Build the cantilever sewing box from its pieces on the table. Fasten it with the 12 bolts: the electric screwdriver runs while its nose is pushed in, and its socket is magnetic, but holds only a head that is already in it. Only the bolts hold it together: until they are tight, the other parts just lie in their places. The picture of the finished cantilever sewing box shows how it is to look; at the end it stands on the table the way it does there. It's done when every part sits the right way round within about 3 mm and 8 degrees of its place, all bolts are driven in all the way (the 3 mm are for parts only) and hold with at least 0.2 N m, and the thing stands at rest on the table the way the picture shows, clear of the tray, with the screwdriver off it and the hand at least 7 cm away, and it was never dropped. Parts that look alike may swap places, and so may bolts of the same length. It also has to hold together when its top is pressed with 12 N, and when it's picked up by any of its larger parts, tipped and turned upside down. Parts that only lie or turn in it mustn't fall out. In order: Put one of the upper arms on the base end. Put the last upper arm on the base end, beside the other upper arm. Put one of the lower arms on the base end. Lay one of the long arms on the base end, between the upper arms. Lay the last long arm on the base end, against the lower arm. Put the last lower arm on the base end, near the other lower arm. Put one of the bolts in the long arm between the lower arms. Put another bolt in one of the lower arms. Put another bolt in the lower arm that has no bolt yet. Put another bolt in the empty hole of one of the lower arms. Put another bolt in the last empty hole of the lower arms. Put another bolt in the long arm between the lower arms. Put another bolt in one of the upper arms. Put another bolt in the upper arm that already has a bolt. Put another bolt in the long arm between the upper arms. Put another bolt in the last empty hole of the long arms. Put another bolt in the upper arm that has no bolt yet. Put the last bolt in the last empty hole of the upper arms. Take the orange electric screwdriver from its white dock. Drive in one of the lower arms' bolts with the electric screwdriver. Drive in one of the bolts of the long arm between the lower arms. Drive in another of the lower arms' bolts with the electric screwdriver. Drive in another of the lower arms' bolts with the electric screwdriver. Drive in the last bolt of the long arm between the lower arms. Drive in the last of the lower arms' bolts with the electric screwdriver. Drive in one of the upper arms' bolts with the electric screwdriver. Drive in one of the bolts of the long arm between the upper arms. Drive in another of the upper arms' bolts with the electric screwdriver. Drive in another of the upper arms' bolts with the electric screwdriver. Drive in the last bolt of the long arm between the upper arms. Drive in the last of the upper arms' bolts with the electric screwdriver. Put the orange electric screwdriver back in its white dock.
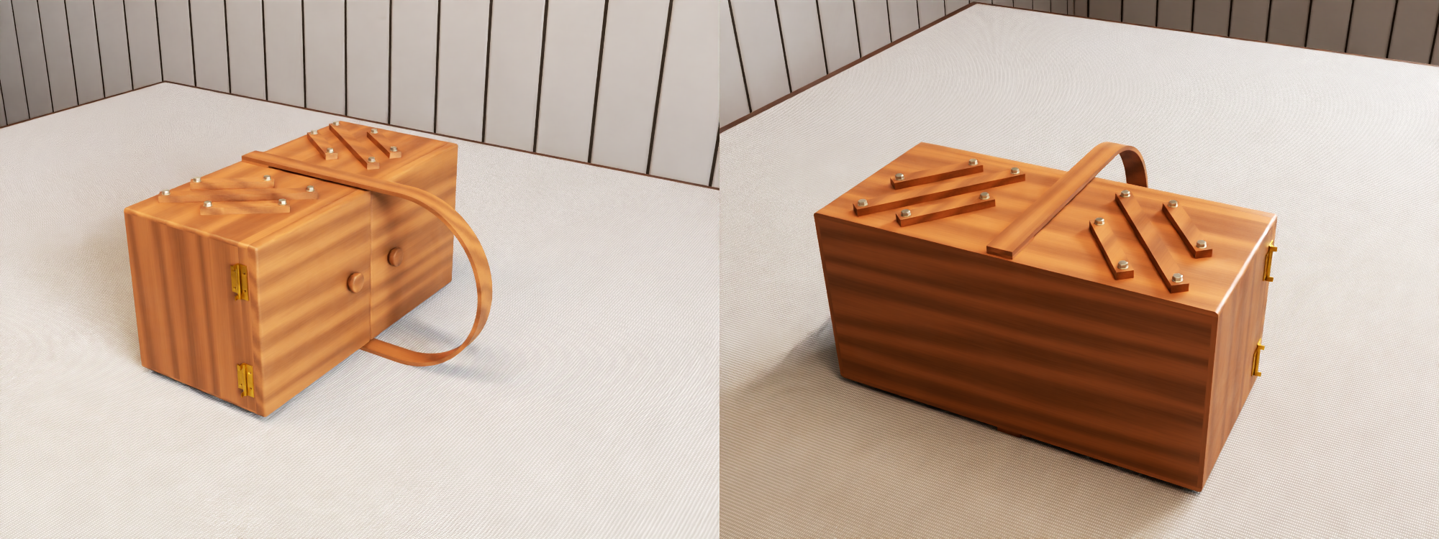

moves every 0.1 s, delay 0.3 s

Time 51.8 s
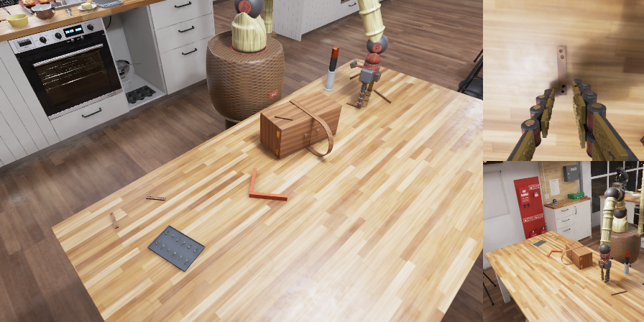C542 R637697571500600499565500576026e585538590

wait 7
R499499500
R498501500
R498503501
R498503501
R499501500
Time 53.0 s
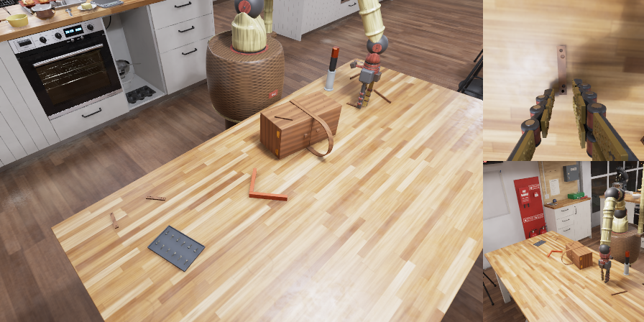C542 R637697571500600499565500576026e585538590

R499500500
R499500500
R498501500
hold
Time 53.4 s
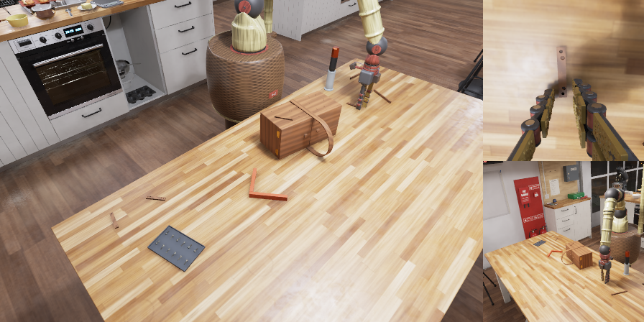C542 R637699571500600499565500576026e586539590

R499500500
R499498500
hold
hold
hold
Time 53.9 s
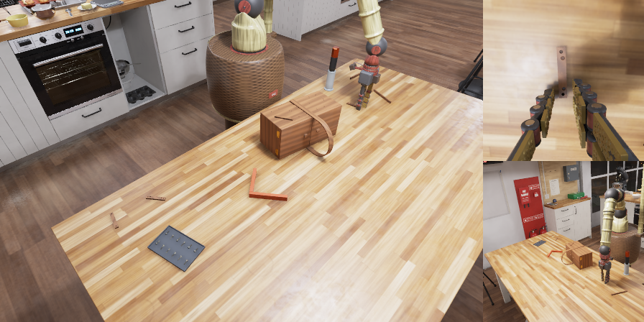C542 R637699571501600499565500576026e586540590

hold
hold
R499498500500500500474
hold
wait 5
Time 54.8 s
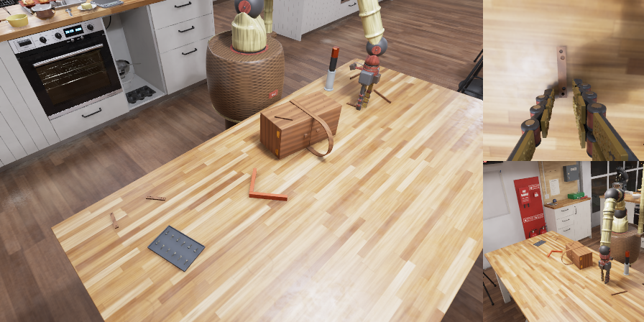C542 R637699571500600499565500576025e586540590

hold
hold
hold
hold
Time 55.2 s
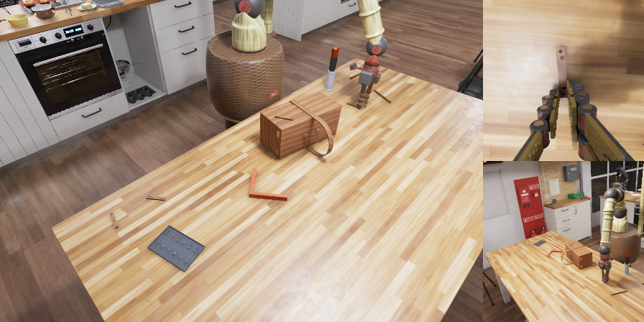C542 R637699571500600499565500576011e586540590

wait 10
R498497500
R498494500
R497488498
R496483496500501500500
R492476491500502499500
